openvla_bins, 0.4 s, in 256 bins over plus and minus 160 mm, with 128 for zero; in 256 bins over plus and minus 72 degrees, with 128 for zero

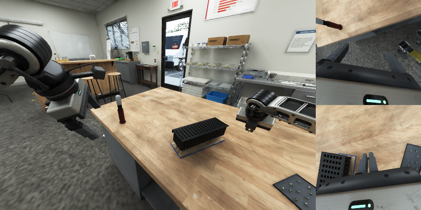R 437 113 500, 41 61 68, 68 29 -67, 6. L -198 44 330, 10 62 77, 31 72 -62, 108. Base. Camera 478, 0 -89 -45

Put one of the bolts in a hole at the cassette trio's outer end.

84 99 183 145 142 115 0 128 128 128 128 128 128 250 128 128 128
